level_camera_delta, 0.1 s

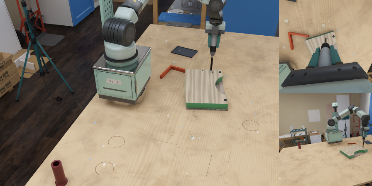R 353 781 1493, 0 100 1, 98 0 -22, 32. Camera 1749, -3 58 81, 100 5 0

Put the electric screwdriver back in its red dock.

R500499500500500500468
